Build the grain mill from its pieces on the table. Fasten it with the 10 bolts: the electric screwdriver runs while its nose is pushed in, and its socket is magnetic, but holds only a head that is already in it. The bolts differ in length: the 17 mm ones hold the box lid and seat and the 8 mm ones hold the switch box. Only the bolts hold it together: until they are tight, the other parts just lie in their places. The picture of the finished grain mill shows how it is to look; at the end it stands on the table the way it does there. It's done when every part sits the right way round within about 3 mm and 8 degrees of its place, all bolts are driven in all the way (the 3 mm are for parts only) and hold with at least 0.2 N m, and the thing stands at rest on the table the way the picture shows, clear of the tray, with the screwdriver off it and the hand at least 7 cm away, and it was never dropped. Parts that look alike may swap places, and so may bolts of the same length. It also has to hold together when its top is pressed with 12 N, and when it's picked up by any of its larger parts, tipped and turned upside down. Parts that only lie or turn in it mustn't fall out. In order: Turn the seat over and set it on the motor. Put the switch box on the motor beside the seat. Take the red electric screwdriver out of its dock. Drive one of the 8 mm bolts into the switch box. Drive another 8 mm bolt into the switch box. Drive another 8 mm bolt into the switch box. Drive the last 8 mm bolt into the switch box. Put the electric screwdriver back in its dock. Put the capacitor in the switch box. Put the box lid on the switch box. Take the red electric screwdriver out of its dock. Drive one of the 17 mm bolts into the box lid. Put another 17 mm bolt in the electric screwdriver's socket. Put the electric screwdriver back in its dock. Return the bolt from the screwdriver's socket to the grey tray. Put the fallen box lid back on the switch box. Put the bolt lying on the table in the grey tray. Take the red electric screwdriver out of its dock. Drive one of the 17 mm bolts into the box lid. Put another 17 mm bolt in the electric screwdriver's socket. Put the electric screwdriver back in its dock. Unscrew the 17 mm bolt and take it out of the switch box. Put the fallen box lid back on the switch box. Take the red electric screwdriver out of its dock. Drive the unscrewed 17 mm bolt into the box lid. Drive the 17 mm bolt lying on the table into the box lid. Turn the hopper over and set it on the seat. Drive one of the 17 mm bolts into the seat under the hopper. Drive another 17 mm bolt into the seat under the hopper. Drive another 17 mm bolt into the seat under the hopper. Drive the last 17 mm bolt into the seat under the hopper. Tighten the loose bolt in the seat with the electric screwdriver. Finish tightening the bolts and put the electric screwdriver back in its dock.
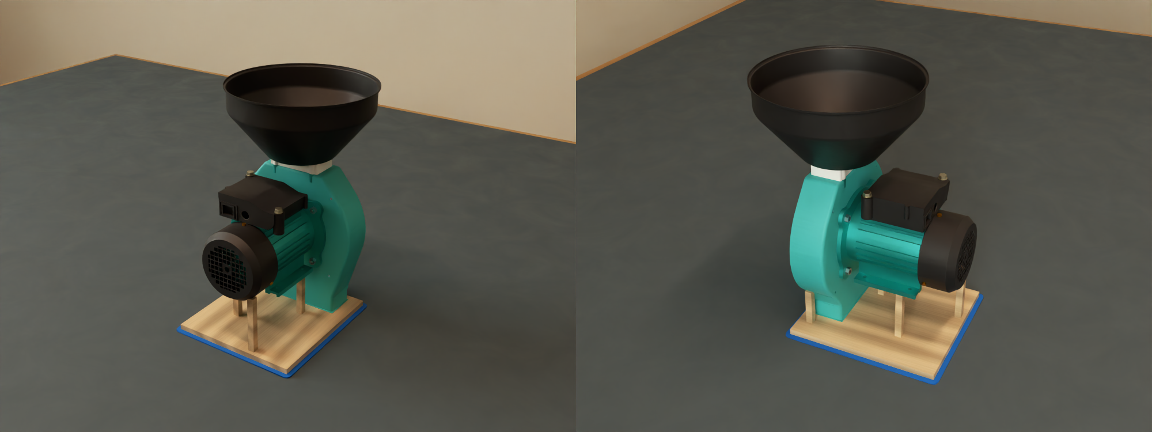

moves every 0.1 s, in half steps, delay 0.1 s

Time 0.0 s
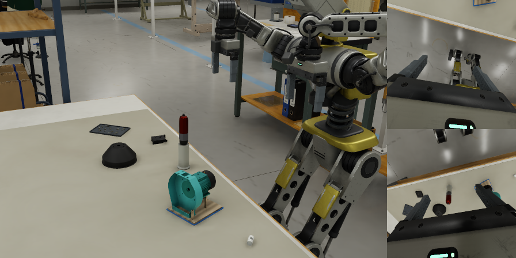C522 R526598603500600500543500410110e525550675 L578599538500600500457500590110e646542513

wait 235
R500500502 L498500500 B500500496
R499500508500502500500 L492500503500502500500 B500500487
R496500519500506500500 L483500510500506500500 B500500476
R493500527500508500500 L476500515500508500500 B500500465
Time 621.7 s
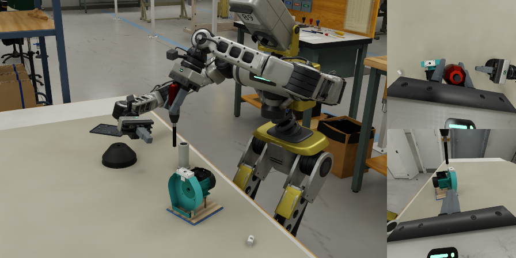C522 R464644575552523418421476443000e471637685 L487607539455586476454501589030e577580522

R461528593511488545500e497456559 L560530463
R460526591511486545514 L554534465
R461526593513484543507 L543532473
R459528593515482541500 L530530480
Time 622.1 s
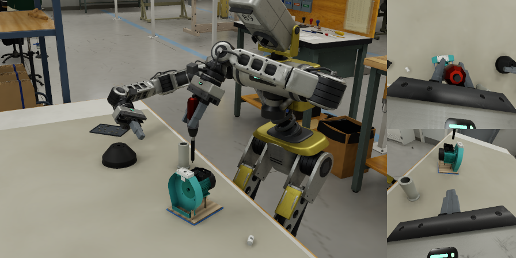C522 R455650596547547426439457434008e471627697 L500615531455586476454501589030e590585516

R457528594515480541500 L517524490
R457526596515480541500 L507518495
R457524596515478539500 L502508500
R457524596517476538500
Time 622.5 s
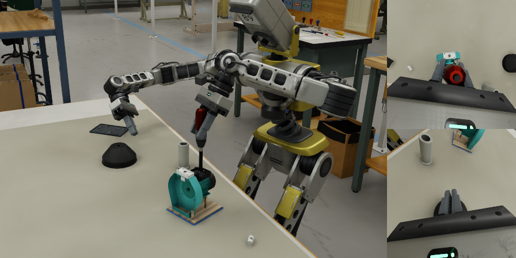C522 R446656618539569439465450421004e473620705 L503620529455586476454501589030e593587514

R457526594518474536500 L500498500
R459526593518472534500
R457524596520472534500
R457522598520470532506
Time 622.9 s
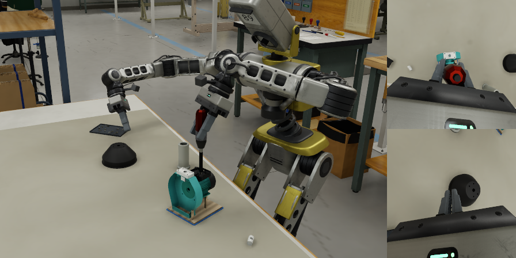C522 R436661639529585456496456410004e475614710 L503620529455586476454501589030e593587514

R457522596522470530500
R457522596524470529500
R457522598523468527500
R457520598525466525500
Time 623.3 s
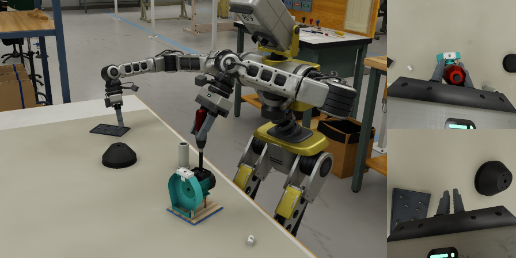C522 R426666661516596477526474407010e477610714 L503620529455586476454501589030e593587514

R458520592525468521500
R463518581522472520500
R473514562518478514500
R483508540511486509500
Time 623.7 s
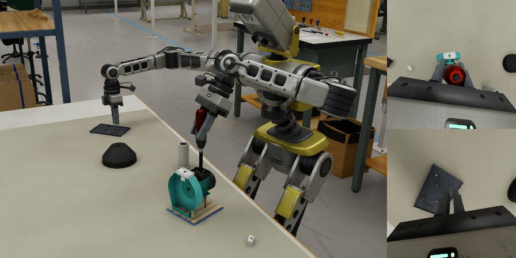C522 R419670678505600495548493412010e478608716 L503620529455586476454501589030e593587514

R490504521507494505500
R497500508
hold
R500500500500500500500
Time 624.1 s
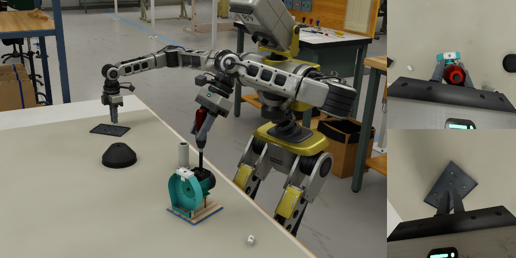C522 R416671684501600501554500416010e479607717 L503620529455586476454501589030e593587514

hold
hold
hold
hold
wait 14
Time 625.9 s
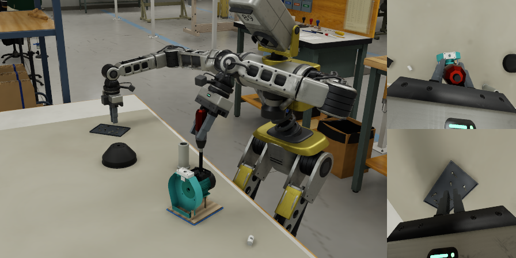C522 R416671684501600501554500416010e479607717 L503620529455586476454501589030e593587514

hold
hold
hold
hold
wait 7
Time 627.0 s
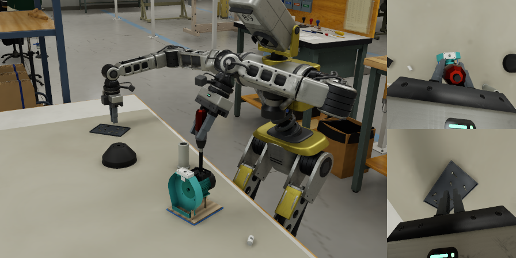C522 R416671684501600501554500416010e479607717 L503620529455586476454501589030e593587514

hold
hold
hold
hold
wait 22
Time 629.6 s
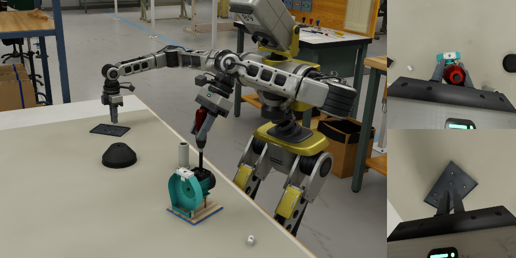C522 R416671684501600501554500416010e479607717 L503620529455586476454501589030e593587514

hold
hold
hold
hold
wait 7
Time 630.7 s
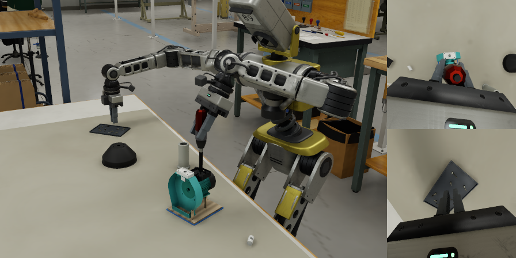C522 R416671684501600501554500416010e479607717 L503620529455586476454501589030e593587514

hold
hold
hold
hold
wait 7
